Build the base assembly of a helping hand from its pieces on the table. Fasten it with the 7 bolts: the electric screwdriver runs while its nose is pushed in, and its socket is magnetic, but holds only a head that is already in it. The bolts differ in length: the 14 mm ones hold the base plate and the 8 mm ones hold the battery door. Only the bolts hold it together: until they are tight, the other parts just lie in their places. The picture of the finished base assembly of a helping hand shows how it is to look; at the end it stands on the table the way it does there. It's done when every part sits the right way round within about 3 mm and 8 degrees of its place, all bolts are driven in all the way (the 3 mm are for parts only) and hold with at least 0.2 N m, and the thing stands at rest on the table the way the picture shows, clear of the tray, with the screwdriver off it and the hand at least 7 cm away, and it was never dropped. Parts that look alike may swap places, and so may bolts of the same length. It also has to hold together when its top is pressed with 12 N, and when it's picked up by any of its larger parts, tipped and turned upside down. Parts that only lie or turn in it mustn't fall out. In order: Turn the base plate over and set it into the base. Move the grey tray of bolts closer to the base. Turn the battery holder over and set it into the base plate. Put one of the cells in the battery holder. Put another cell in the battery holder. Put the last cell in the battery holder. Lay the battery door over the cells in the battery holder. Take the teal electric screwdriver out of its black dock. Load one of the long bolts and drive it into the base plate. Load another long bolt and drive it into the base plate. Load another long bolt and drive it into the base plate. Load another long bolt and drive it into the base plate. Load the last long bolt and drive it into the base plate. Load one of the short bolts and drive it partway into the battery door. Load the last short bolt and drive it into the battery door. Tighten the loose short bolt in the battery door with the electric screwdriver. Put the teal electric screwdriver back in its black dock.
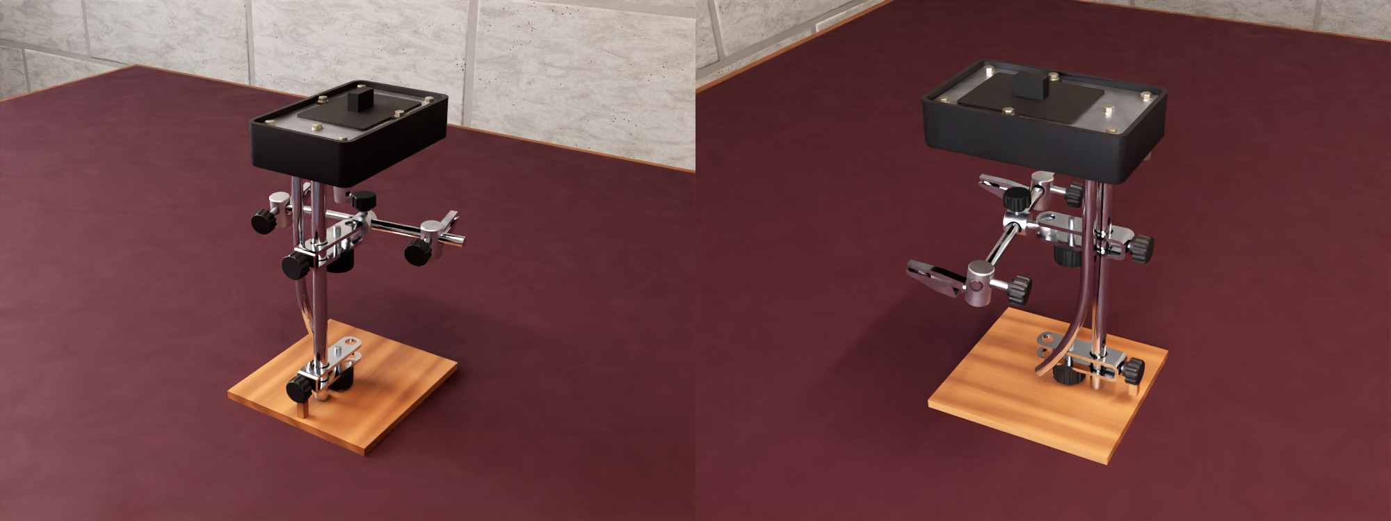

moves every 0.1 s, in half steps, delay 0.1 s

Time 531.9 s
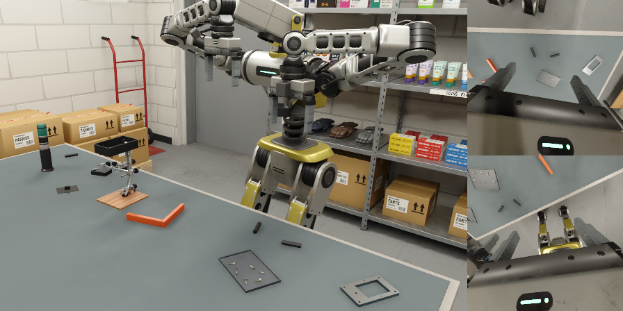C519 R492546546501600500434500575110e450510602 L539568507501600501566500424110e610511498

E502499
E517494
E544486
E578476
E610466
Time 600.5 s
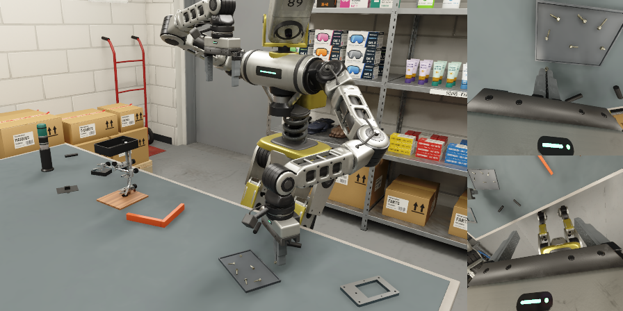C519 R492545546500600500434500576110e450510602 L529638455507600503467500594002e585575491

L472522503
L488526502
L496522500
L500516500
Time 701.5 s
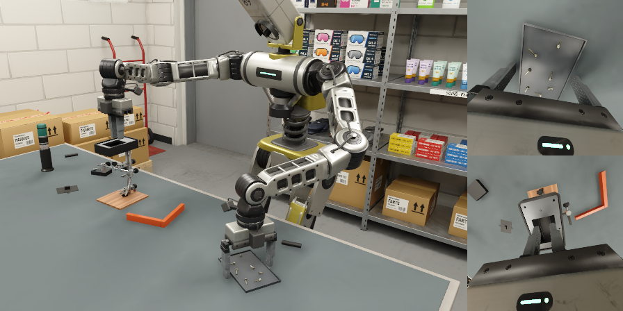C519 R408593558500600500583500445020e433550625 L512647459500600500589500545107e575577491

L500500500500500500460
L500500500500500500490
L500500500500500500490
L500500500500500500490
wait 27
R500498500
R503494504 L500496500
R508486507 L500490500
R517478514 L500478500
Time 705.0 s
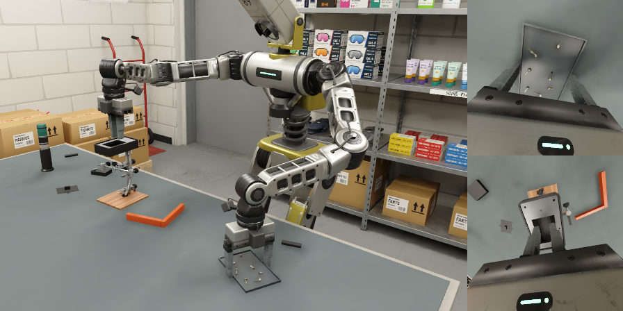C519 R408592558500600500583500445020e433550625 L512647459500600500589500545096e575577491

R529472523 L497466505500502500500
R541468534e491486541 L492452514500506500500
R546470537 L490456526500512500500e509490496
R544474536 L488468542500520500500
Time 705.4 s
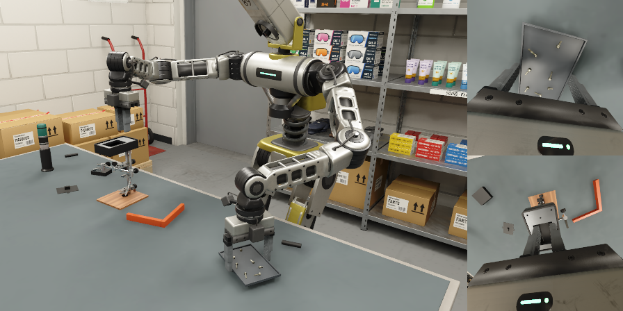C519 R414587563500600500583500445020e432548631 L512642461501600500590499543096e576576490

R536478529e498480533 L483478555500526500500
R527488522 L482490565500530500500e503504499
R516492511e499484513 L479488566499530502500
R508498507 L484490566500530500500e497510501
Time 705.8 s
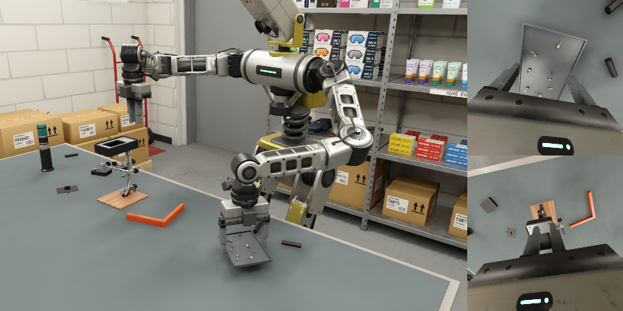C519 R422582569500600500583500445020e431545638 L508638471500600500596500527096e577575491

Re499486502 L478482563500530500500
L483492568501530498500
L480486564502530501500
L482490565502532501500
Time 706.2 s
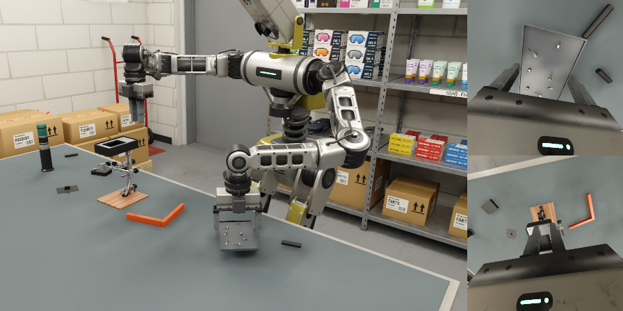C519 R422582569500600500583500445020e431543639 L504637485501600499600499505096e576576491

L481488567500532500500
L481488567500530500500
L481486567500530500500
L481488567500530500500
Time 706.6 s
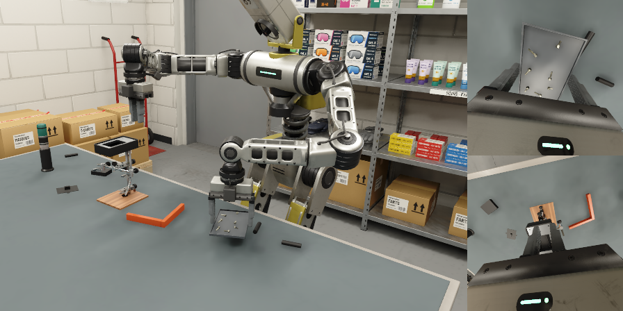C519 R422582569500600500583500445020e431543639 L501636499501600500598499482096e572578492

L479488566500530500500
L482490565500530500500
L483492559500528500500
L486498550502522501500
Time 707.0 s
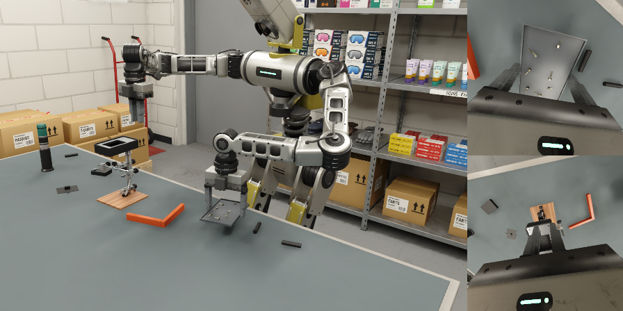C519 R422582569500600500583500445020e431543639 L496634513501600499592499460096e566579494

L489504535502516501500
L495512522500510500500
L499518511
L500518504500502500500
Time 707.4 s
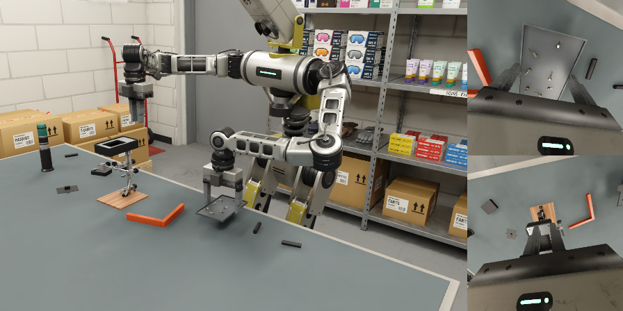C519 R422582569500600500583500445020e431543639 L494636521500600500586500448096e561581496

L502516501
L499508502
L500502500
hold
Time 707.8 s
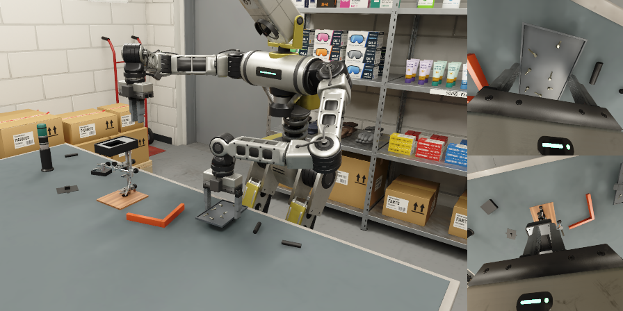C519 R422582569500600500583500445020e431543639 L494641522501600500585499447096e561582497

hold
L500494500
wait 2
L500498500
L500502500
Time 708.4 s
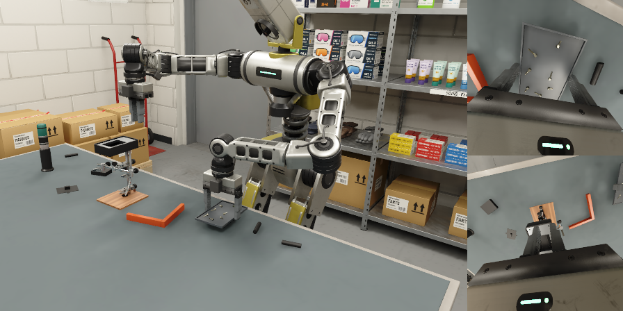C519 R422582569500600500583500445020e431543639 L494641522501600500585499448096e561582497

L499504502
L499504502
L500504500
L500504500
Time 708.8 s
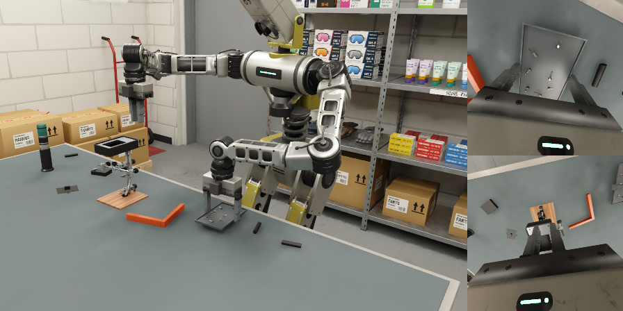C519 R422582569500600500583500445020e431543639 L494643522500600500585500448096e561583498

L502502501
L502502501
L500504500
L500504500
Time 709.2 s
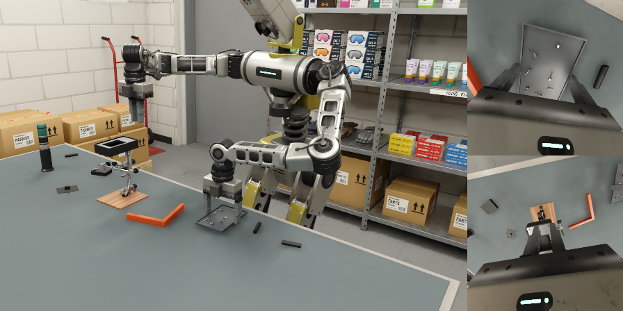C519 R422582569500600500583500445020e431543639 L494645522501600500585499448096e562584498

L499502502
L499502502
L499502502
L500504500
